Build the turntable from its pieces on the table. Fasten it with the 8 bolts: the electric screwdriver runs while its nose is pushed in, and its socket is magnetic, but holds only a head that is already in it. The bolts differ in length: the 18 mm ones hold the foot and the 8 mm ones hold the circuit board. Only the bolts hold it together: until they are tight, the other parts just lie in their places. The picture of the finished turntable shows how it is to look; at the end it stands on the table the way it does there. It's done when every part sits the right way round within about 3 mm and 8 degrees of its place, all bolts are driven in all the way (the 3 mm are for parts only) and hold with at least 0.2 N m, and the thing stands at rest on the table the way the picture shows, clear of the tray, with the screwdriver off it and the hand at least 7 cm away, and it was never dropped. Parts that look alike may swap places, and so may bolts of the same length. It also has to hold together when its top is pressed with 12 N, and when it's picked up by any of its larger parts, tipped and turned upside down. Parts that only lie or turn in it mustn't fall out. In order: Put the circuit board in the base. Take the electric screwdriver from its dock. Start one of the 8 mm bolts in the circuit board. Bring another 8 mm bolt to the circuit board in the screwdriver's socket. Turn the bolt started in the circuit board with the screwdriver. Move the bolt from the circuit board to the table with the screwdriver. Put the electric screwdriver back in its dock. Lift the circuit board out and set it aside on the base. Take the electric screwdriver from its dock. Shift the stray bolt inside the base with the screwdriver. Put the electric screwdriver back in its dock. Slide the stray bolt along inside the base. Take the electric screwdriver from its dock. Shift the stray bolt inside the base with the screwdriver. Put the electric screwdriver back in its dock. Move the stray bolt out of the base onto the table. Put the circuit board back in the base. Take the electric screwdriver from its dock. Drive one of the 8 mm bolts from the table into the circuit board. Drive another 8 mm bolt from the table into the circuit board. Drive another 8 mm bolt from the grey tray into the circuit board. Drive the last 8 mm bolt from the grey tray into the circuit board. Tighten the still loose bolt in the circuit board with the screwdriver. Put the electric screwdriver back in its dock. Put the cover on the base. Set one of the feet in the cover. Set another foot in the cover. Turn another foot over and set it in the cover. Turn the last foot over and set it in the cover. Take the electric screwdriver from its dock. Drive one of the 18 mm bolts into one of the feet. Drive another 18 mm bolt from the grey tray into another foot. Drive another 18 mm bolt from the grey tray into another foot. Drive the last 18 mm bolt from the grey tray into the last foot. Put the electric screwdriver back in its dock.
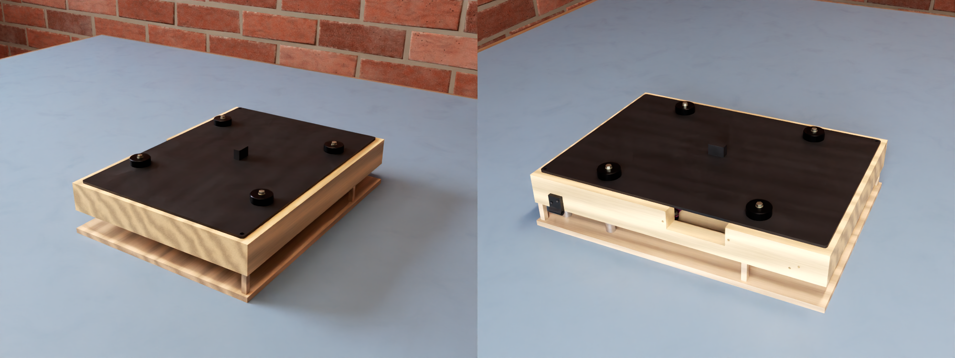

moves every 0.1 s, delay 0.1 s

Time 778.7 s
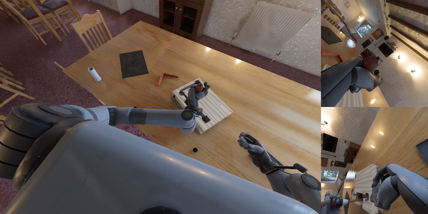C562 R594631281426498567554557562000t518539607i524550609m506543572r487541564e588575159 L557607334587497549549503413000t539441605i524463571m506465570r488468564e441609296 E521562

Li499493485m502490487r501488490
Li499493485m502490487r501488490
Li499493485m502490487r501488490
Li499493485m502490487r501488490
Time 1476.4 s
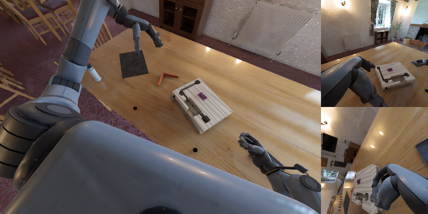C562 R594631280426499567554557562000t518539607i524550609m506543572r487541564e585578158 L482575367536578449421497439096t517513622i529394623m506393624r482393621e407582307 E521562

L451501512494486495500
L452501510495486494500
L452501509495486494500
L451501508495486494500
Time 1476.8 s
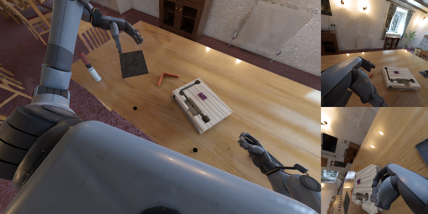C562 R594631280426499567554557562000t518539607i524550609m506543572r487541564e585578158 L460575372554570452436497423096t517513622i529394623m506393624r482393621e400584298 E521562

L450502507496486494500
L450503508496486493500
L450503509496487493500
L451502509497487493500
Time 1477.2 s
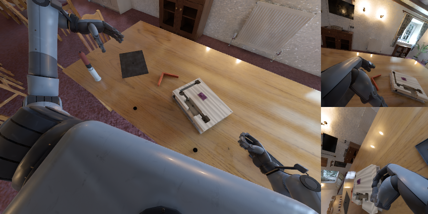C562 R594631280426499567554557562000t518539607i524550609m506543572r487541564e585578158 L438576376570560462454498411096t517513622i529394623m506393624r482393621e397585291 E521562

L452501509498486492500
L451502509498485492500
L451503508498486493500
L451503509499486493500
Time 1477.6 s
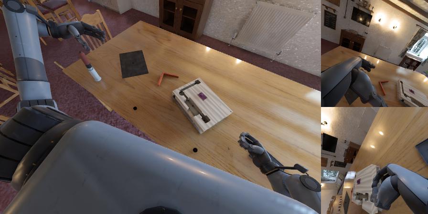C562 R594631280426499567554557562000t518539607i524550609m506543572r487541564e585578158 L419576380582551475471499404096t517513622i529394623m506393624r482393621e395585288 E521562

L453501511499486492500
L455499511499486492500
L455498510500486492500
L456500508501485492500
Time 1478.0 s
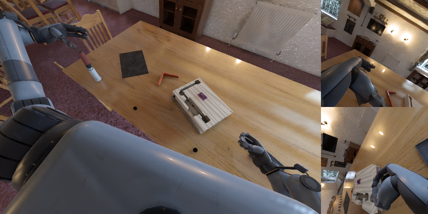C562 R594631280426499567554557562000t518539607i524550609m506543572r487541564e585578158 L396576385592538495495500400096t517513622i529394623m506393624r482393621e394582289 E521562

L458503506501485492500
L461508506502486493500
L466515506502486493500
L475522505502485492500
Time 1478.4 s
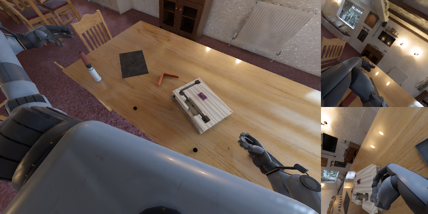C562 R594631280426499567554557562000t518539607i524550609m506543572r487541564e585578158 L377578389595527517517501401096t517513622i529394623m506393624r482393621e393581290 E521562

L484530503502485492500
L490538502503486493500
L495543501503488494500
L499544500503490495500
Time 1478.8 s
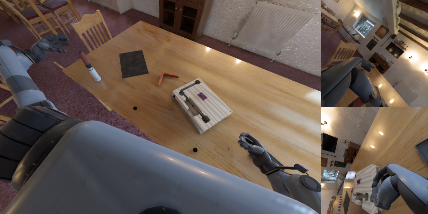C562 R594631280426499567554557562000t518539607i524550609m506543572r487541564e585578158 L370593391591515538538502408096t517513622i529394623m506393624r482393621e398591286 E521562

L501540500502491496500
L502535500502494497500
L501530499501496498500
L500523499
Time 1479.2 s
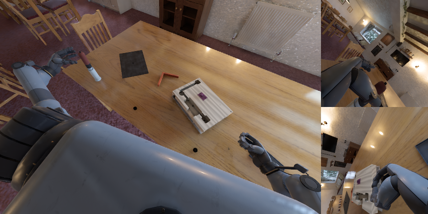C562 R594631280426499567554557562000t518539607i524550609m506543572r487541564e585578158 L370609391587508548548503412096t517513622i529394623m506393624r482393621e404597285 E521562

L500517499
L500510500
L500505500
L500502500
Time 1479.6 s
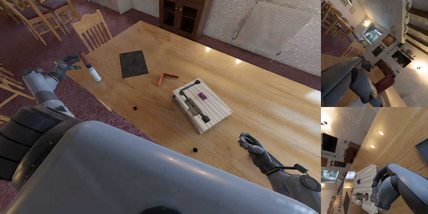C562 R594631280426499567554557562000t518539607i524550609m506543572r487541564e585578158 L370616391587508549549502413096t517513622i529394623m506393624r482393621e404596287 E521562

hold
hold
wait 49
L501500500
L503500502
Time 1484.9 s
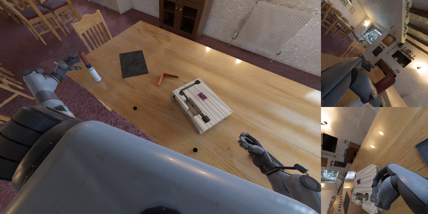C562 R594631280426499567554557562000t518539607i524550609m506543572r487541564e585578158 L370616391587508549549502413096t517513622i529394623m506393624r482393621e404596287 E521562

L507501504
L515501508
L522501512501500500500
L526501514e511510497
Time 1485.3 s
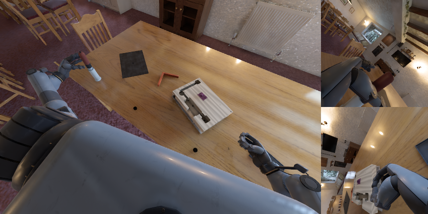C562 R594631280426499567554557562000t518539607i524550609m506543572r487541564e585578158 L376617394587508549549502413096t517513622i529394623m506393624r482393621e407599286 E521562

L527503514
L525504512
L522502511
L518501509
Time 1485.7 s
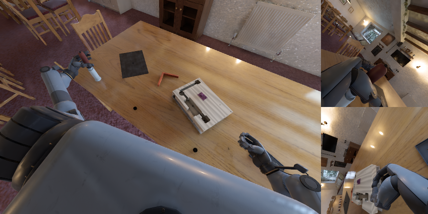C562 R594631280426499567554557562000t518539607i524550609m506543572r487541564e585578158 L387618400587508549549503413096t517513622i529394623m506393624r482393621e412603286 E521562

L514500507
L509500505
L505500503
L503500502
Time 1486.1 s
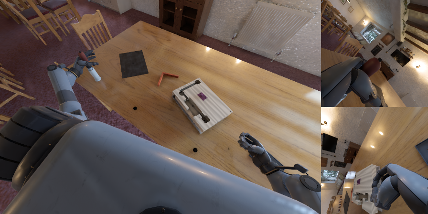C562 R594631280426499567554557562000t518539607i524550609m506543572r487541564e585578158 L391618402587507549549503413096t517513622i529394623m506393624r482393621e414604286 E521562

hold
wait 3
Lt500499500i500504501m500501500
Lt505485504i497528502m500512501r501505501
Lt512466503i495559484m500549487r503531499
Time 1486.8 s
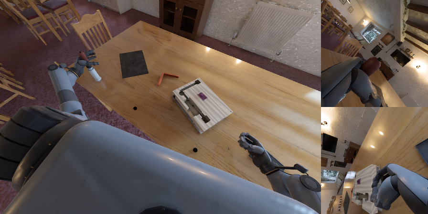C562 R594631280426499567554557562000t518539607i524550609m506543572r487541564e585578158 L392618402587507549549503413093t518509623i528403626m506396625r482394621e414604286 E521562

Lt517437489i496560454m500562462r505566472
Lt514442481i499532441m500548442r504562446
Lt508463482r502533442
Lt502485488m500504481r500507468
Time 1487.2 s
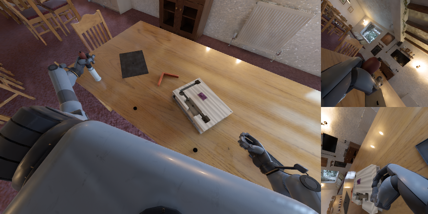C562 R594631280426499567554557562000t518539607i524550609m506543572r487541564e585578158 L392618402587507549549503413000t536446611i524462575m506460577r487464574e414604286 E521562

Lt501490490i501497491m500500491r500499489
Lt500492493i501496491m500499491r500498489
Li501495490m500499489r500497488
L497500498t500494497i501495489m500498488r499497487
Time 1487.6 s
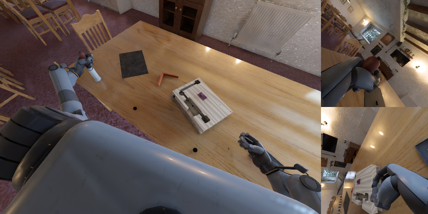C562 R594631280426499567554557562000t518539607i524550609m506543572r487541564e585578158 L392618403587507549549503413000t537441605i524462574m506462575r488466571e414604286 E521562

L497499498t500495497i501494488m500498488r499496486
R499500500 L496497498i501494487m500497487r499495486
L496493498t499494497i501493487m500497486r499494485
L496487498i501492486m500496486r499493484
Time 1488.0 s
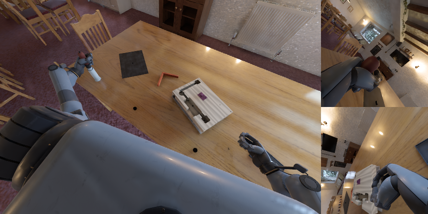C562 R594631280426499567554557562000t518539607i524550609m506543572r487541564e585578158 L392617402587506549549502413000t538441604i524463573m506463573r488467569e414604286 E521562

R500499499 L497481498m500495485r499493484
L498475499i501492486m500494485r499493483
R501500499 L499469500m500494484
L498465500i501492486
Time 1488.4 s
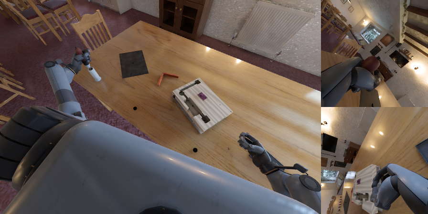C562 R594631280426499567554557562000t518539607i524550609m506543572r487541564e585578158 L392608402587505549549502413000t538441605i524463572m506464572r488467568e413605284 E521562

L497463499m500494484r499492483
L498462498i501492486
L503465495500502503500
L511472491499505503500i501492485r499492483
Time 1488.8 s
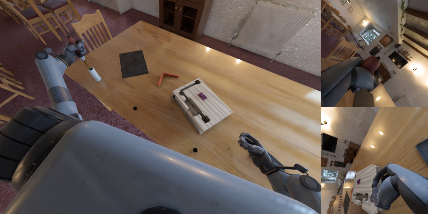C562 R594631280426499567554557562000t518539607i524550609m506543572r487541564e585578158 L393594402587505549549502413000t538442605i524463572m506464572r488468568e411604282 E521562

L522481486499510502500m500493484r499492483
L533491482500514501500
L541498481500516500500
L545500480500517500500
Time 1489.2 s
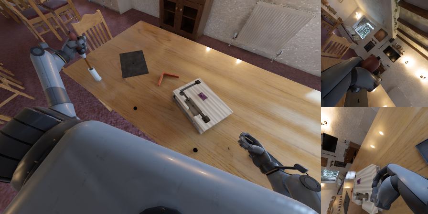C562 R594631280426499567554557562000t518539607i524550609m506543572r487541564e585578158 L406588394595506532531502405000t538442605i524464571m506465571r488469566e411605278 E521562

R500500499 L545502478501518500500
L544502477501518500500
L543501477500518500500
L541500478500518500500
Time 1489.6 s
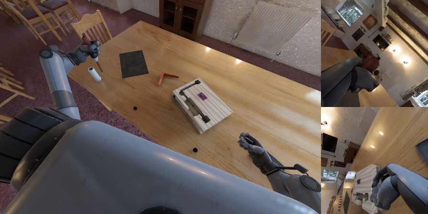C562 R594631280426499567554557562000t518539607i524550609m506543572r487541564e585578158 L426590384600505506506502400000t538442605i524464571m506465571r488469566e413608275 E521562

L541500478500518499500i501492485
L542498478500517499500
L543498479500517500500
L545500479501518500500
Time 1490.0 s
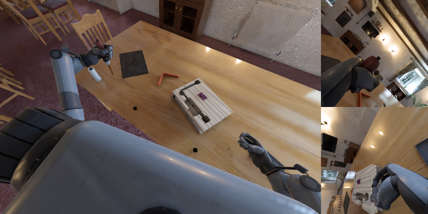C562 R594631280426499567554557562000t518539607i524550609m506543572r487541564e585578158 L445590374598503480480502402000t538442605i524464571m506465570r488469566e416610274 E521562

L545501479501518500500
L544502478500517500500
L543501478500517500500
L542501480500517500500
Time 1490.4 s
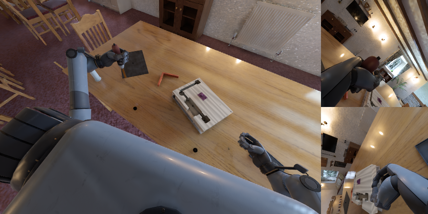C562 R594631280426499567554557562000t518539607i524550609m506543572r487541564e585578158 L464591363590502456456503410000t538442605i524464571m506465570r488469566e420611275 E521562

R500500500 L543501480500517500500
L543502479500517500500m500492486
L544502478500517500500
L544501477500517500500
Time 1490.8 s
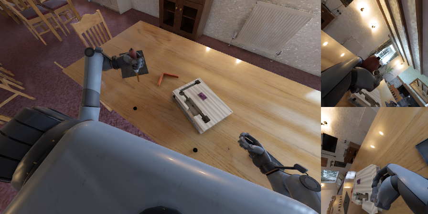C562 R594631280426499567554557562000t518539607i524550609m506543572r487541564e585578158 L483592353575500434434503425000t538442605i524464571m506465571r488469565e425612279 E521562

L544501477500517500500
L545502478500517500500
L544503479500516500500r499490486
L545503479500516500500
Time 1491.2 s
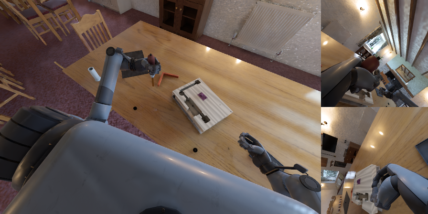C562 R594631280426499567554557562000t518539607i524550609m506543572r487541564e585578158 L502593343555499416416503445000t538442605i524464571m506465571r488469565e432613285 E521562

L544502477500516500500
L544501476500516500500r499490487
L545501475500517500500
L546501477500517500500
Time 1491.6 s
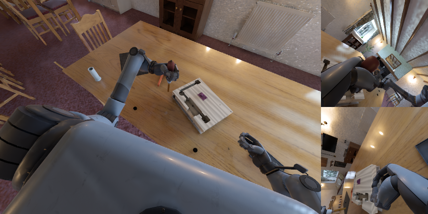C562 R594631280426499567554557562000t518539607i524550609m506543572r487541564e585578158 L519594334535497406406503465000t538442605i524464571m506465571r488469565e440613289 E521562

L544502478501515500500e526492519
L537506481501513501500e518490519
L526509485501510501500r499490487
L515511491500505500500e509494508
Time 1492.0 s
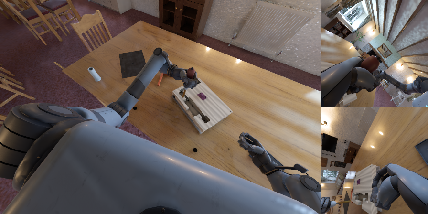C562 R594631280426499567554557562000t518539607i524550609m506543572r487541564e584578158 L537597324510496401401503490000t538442605i524464571m506465570r488469565e453608299 E521562

L508511495501502500500e500495507
L502509498r499490488
L500505500e496498504
hold
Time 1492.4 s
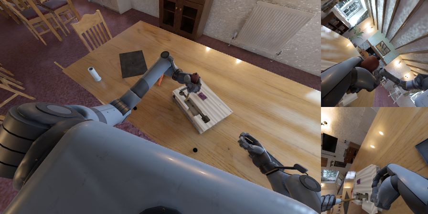C562 R594631280426499567554557562000t518539607i524550609m506543572r487541564e585578158 L540601322508496400400503492000t538442605i524464571m506465570r488469566e453607301 E521562

hold
hold
hold
hold
Li501492484m500492487
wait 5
Lr499491486
hold
hold
hold
hold
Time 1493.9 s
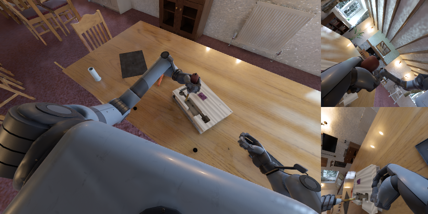C562 R594631280426499567554557562000t518539607i524550609m506543572r487541564e585578158 L540601322509497400400503491000t538442605i524464571m506465571r488469566e452607301 E521562

hold
hold
hold
hold
hold
hold
hold
hold
hold
hold
Lm500493486
Lr499490488
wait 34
Lm500493485
hold
hold
hold
hold
hold
hold
hold
hold
hold
hold
Lm500492486
hold
hold
hold
hold
hold
hold
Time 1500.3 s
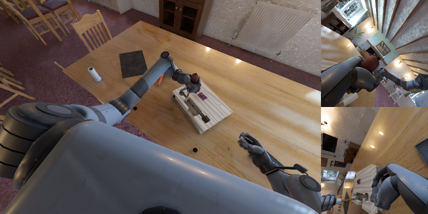C562 R594631280426499567554557562000t518539607i524550609m506543572r487541564e585578158 L540601322509497400400503491000t538442605i524464571m506465571r488469566e452607301 E521562

hold
hold
hold
hold
hold
hold
hold
hold
hold
hold
hold
hold
hold
hold
hold
hold
hold
hold
hold
hold
hold
Lm500492487
hold
hold
hold
hold
hold
hold
hold
hold
Lm500493486
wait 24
Lm500493485
hold
hold
Li501492485
hold
hold
hold
hold
hold
hold
hold
Lm500492486
hold
hold
hold
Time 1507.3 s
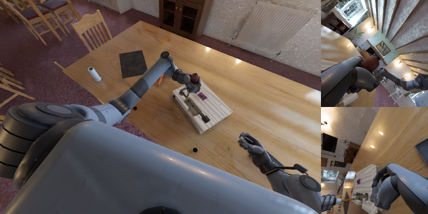C562 R594631280426499567554557562000t518539607i524550609m506543572r487541564e585578158 L540601322509497400400503491000t538442605i524464571m506465571r488469566e452607301 E521562

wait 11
L500500499502500500500
L501502498502500501500
L501505497503500502500
L501507496504500502500
L502508496504500502500
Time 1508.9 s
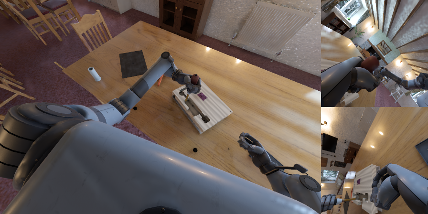C562 R594631280426499567554557562000t518539607i524550609m506543572r487541564e585578158 L540602322508499400400501492000t538442605i524464571m506465571r488469566e452607301 E521562

L502507496504500502500
L501506497
L499505499
L498504500
